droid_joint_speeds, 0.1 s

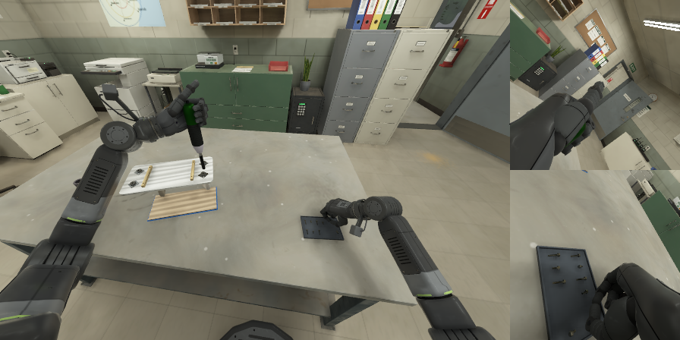R joints 27 30 -18 92 52 -73 -35, 517 -233 776, 6 -6 -100, 65 76 -1, 0, tips 18 40 106, 19 53 107, 7 44 68, -10 41 61, -21 40 56. L joints 43 45 -11 102 105 -43 52, 534 189 1203, 2 -100 6, -100 -3 -9, 0, tips 66 -95 79, 22 -44 80, 5 -41 79, -11 -38 77, -29 -46 78. Torso joints 278. Base. Head 7 38. Camera 104 12 1377, 75 10 -65, 13 -99 -1

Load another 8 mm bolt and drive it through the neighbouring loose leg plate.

[-0.15, 0.03, -0.14, 0.85, -0.92, -0.09, 0.72, 1.00, 0.000, 0.000, 0.000, 0.000, 0.000, 0.000, 0.000, 0.000, 0.000, 0.000, 0.000, 0.000, 0.000, 0.000, 0.000, 0.19, -0.22, -0.41, 0.24, -0.44, 0.21, 0.40, 0.99, 0.000, 0.000, 0.000, 0.000, 0.000, 0.000, 0.000, 0.000, 0.000, 0.000, 0.000, 0.000, 0.000, 0.000, 0.000, -0.002, 0.000, 0.000, 0.00, 0.00, 0.00]
